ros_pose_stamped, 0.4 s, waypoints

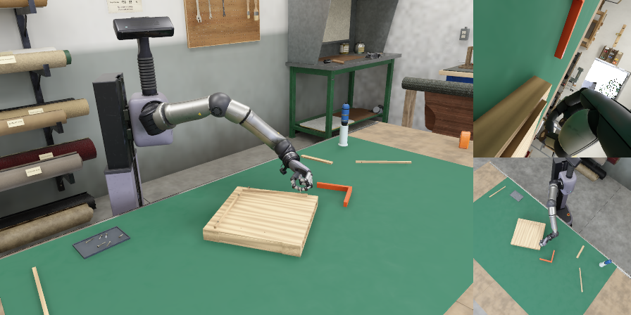R 559 -478 63, -43 -75 -51, 87 -49 -1, 0, tips 15 34 90, 16 45 91, 5 36 58, -8 35 52. Base. Camera 187 -1597 654, 13 92 -37, 99 -15 -4
pose: {position: {x: 0.5594, y: -0.4778, z: 0.0632}, orientation: {x: 0.747, y: 0.441, z: -0.432, w: 0.246}}
gripper: {position: 0.0000}
thumb: {thumb_x: 0.0148, thumb_y: 0.0342, thumb_z: 0.0904}
index: {index_x: 0.0157, index_y: 0.0452, index_z: 0.0912}
middle: {middle_x: 0.0051, middle_y: 0.0363, middle_z: 0.0581}
ring: {ring_x: -0.0082, ring_y: 0.0348, ring_z: 0.0517}
base: {forward: 0.0000, left: 0.0000, turn_left: 0.000}

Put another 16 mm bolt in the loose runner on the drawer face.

pose: {position: {x: 0.5607, y: -0.4753, z: 0.0630}, orientation: {x: 0.678, y: 0.407, z: -0.533, w: 0.301}}
thumb: {thumb_x: 0.0148, thumb_y: 0.0353, thumb_z: 0.0891}
index: {index_x: 0.0157, index_y: 0.0438, index_z: 0.0900}
middle: {middle_x: 0.0050, middle_y: 0.0365, middle_z: 0.0584}
ring: {ring_x: -0.0082, ring_y: 0.0347, ring_z: 0.0509}
base: {forward: 0.0000, left: -0.0001, turn_left: 0.000}
